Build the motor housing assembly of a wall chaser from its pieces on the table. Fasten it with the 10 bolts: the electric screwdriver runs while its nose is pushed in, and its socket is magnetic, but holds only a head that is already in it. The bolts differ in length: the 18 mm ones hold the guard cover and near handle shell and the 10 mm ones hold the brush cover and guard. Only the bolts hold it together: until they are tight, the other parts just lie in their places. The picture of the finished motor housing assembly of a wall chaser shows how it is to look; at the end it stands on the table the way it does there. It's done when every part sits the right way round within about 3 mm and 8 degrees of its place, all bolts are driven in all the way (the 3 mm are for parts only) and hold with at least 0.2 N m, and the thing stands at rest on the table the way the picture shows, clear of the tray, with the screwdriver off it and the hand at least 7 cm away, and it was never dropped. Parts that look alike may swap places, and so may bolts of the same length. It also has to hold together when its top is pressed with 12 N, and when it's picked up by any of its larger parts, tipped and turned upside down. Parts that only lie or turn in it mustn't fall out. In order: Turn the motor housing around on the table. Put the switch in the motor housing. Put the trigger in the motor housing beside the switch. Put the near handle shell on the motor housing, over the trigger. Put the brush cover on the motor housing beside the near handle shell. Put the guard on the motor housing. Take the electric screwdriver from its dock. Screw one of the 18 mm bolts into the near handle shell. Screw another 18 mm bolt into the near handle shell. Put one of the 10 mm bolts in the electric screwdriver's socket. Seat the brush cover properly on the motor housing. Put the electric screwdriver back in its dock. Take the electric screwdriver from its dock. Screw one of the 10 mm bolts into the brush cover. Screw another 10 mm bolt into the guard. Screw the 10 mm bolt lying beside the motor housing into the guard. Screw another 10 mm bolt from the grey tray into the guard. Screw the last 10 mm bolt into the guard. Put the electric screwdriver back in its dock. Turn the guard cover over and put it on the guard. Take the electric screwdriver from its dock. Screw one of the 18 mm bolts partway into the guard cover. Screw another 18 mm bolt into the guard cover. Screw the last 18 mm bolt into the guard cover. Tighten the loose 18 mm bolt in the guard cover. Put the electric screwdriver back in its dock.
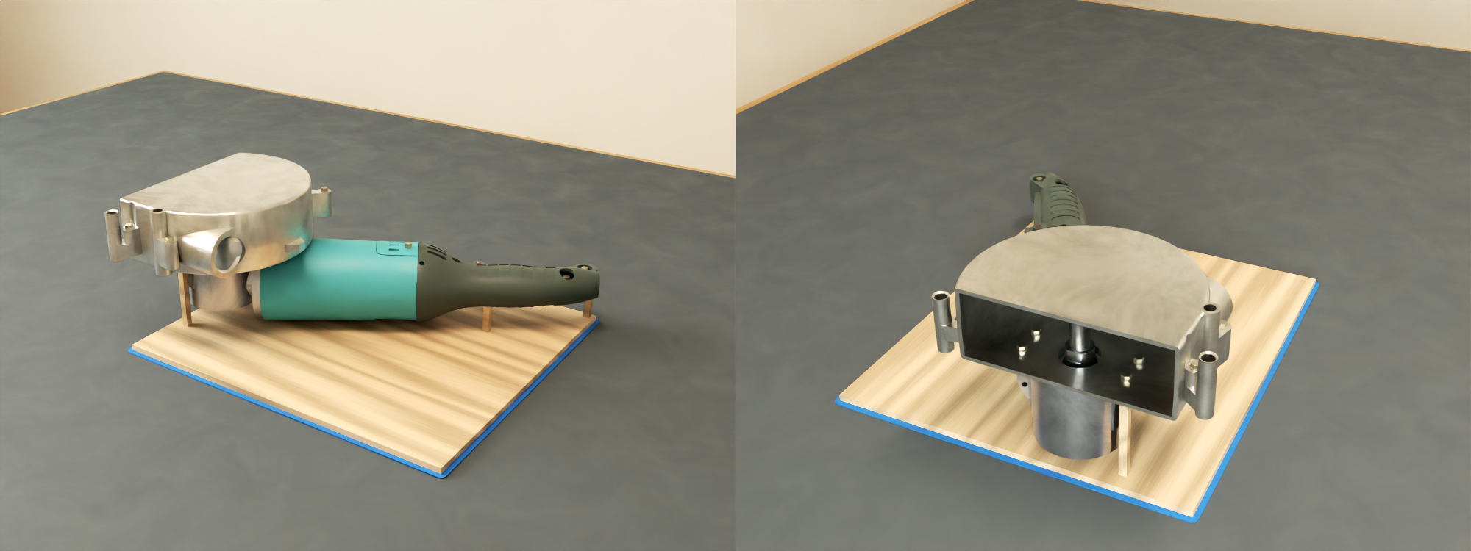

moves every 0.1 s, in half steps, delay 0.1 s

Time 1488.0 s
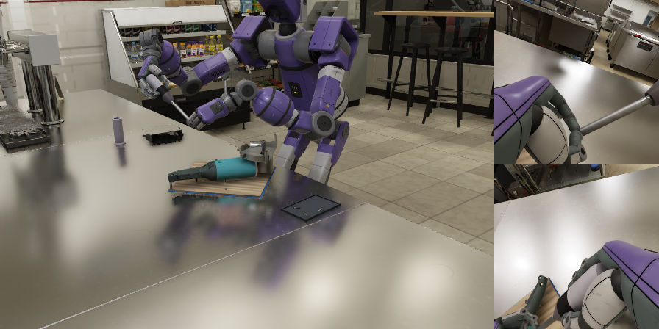C520 R424575644565563457425545452029t515524624i524567626m505568625r490543555e436582729 L450602629433563540550498586000t517461606i519449608m506455564r490457557e560610642

hold
hold
hold
R502502499
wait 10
L499498503t501492497i502511492
Lt501497499i501504497
Lt500501500i500499500
Lt500502500
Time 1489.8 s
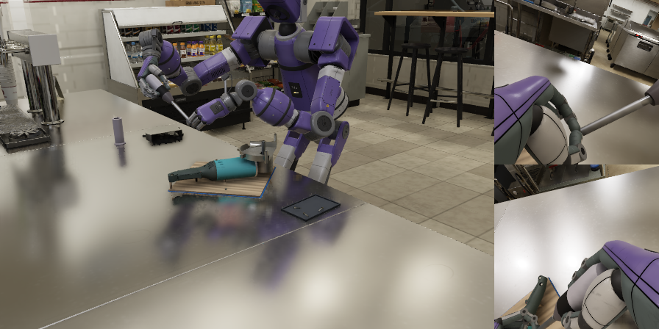C520 R424575644565563457425545452029t515524624i524567626m505568625r490543555e436582729 L450602629433563540550498586000t518461607i520449608m506455563r490457556e560610642

Ri498483494 Lt500503500i500498500
Lt500503500i499497500
Lt500505500i499493500m500500501r500500501
Lt500506500i498489500m500501505r500502505
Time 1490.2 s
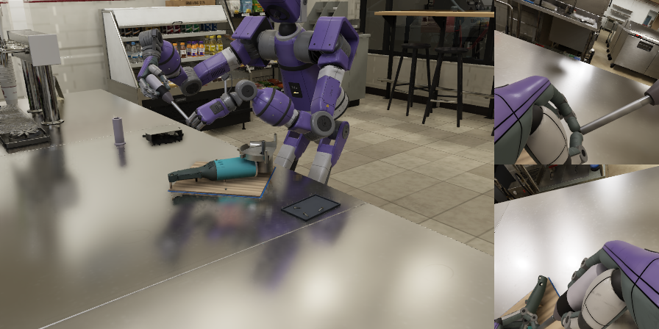C520 R424575644565563457425545452029t515524624i524567625m505568625r490543555e436582729 L450602629433563540550498586000t518463607i519446608m506455563r490457556e560610642

Rt504529490 Lt500504500i499490500m500502507r500501505
Ri497484495 Li499495500m500501507r500501506
Li500501500m500500506r500501505
hold
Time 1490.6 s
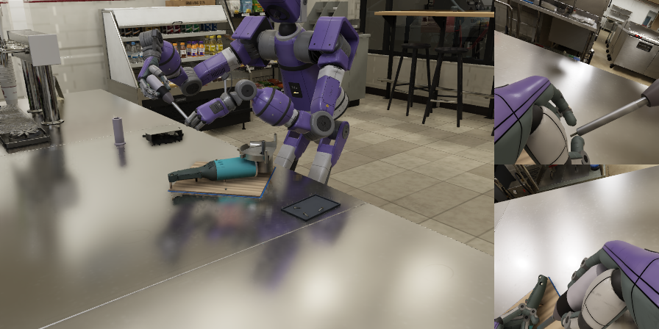C520 R425576644565563457425545452029t515524624i524567625m505568625r490543555e436583729 L450602629433563540550499586008t518468606i517435608m506457571r490459563e559610642

hold
L500500500r500500501
Lm500500501
hold
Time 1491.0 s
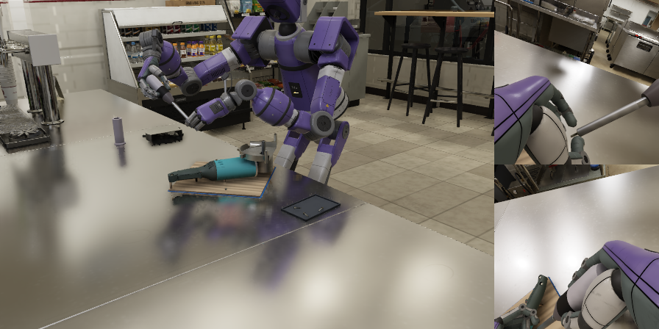C520 R425576644565563457425545452029t515524624i523567625m505568625r490543555e436583729 L450602629433563540550499586007t518469606i518437608m506457573r490460566e559610642

hold
hold
hold
hold
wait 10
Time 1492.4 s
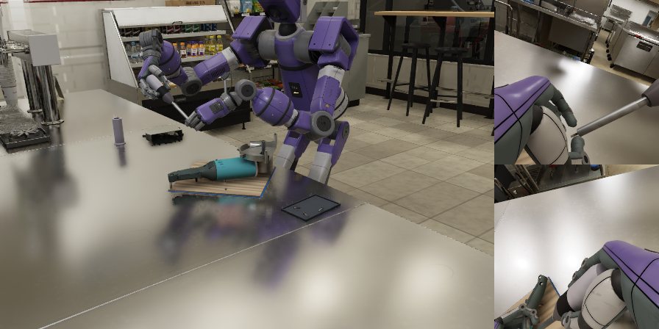C520 R425576644565563457425545452029t515524624i523567625m505568625r490543555e436582729 L450602629433563540550499586007t518469606i518437608m506457574r490460566e559610642

hold
hold
hold
hold
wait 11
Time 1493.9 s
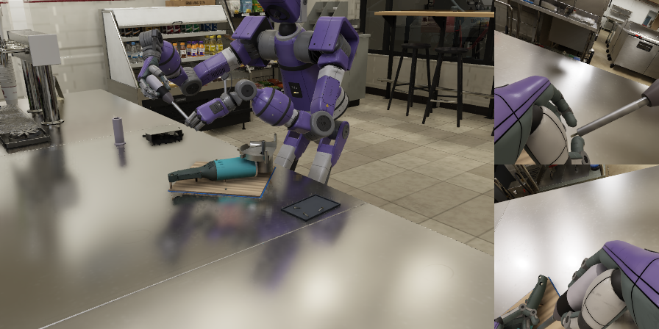C520 R425576644565563457425545452029t515524624i523567625m505568625r490543555e436583729 L450602629433563540550499586007t518469606i518437608m506457574r490460566e559610642

hold
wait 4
Rt503529491
hold
hold
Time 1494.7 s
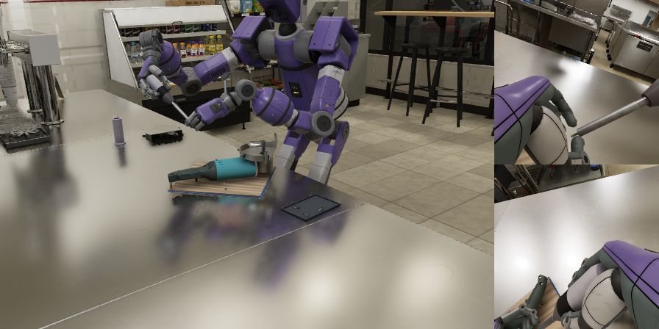C520 R425576644565563457425545452029t515524624i523567625m505568625r490543555e436583729 L450602629433563540550499586007t518469606i518437608m506457574r490460566e559610642

hold
hold
hold
Rt504529490
hold
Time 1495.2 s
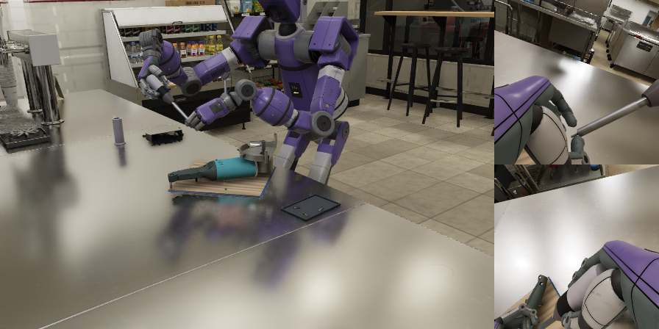C520 R425576644565563457425545452029t514524624i523567625m505568625r490543555e436583729 L450602629433563540550499586007t518469606i518437608m506457574r490460566e559610642

hold
hold
hold
hold
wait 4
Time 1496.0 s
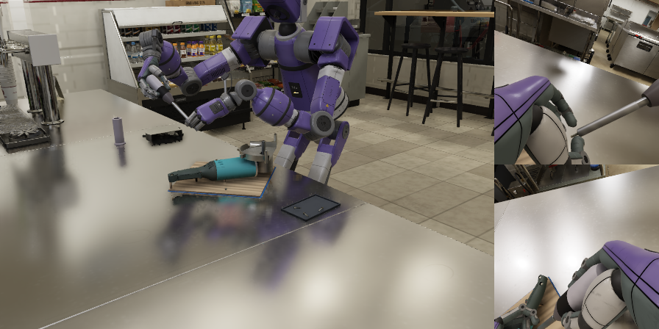C520 R425576644565563457425545452029t515524624i523567625m505568625r490543555e436583729 L450602629433563540550499586007t518469606i518437608m506457574r490460566e559610642

hold
hold
hold
hold
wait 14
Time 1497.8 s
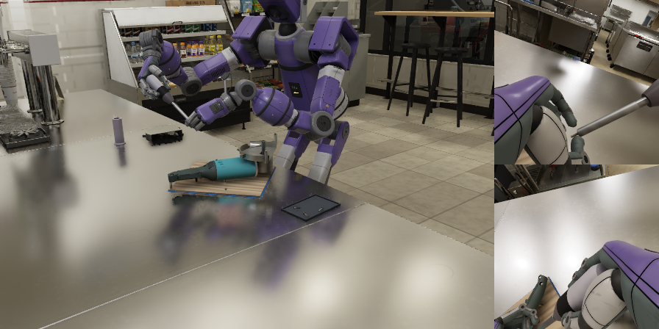C520 R425576644565563457425545452029t515524624i523567625m505568625r490543555e436583729 L450602629433563540550499586007t518469606i518437608m506457574r490460566e559610642

hold
hold
hold
hold
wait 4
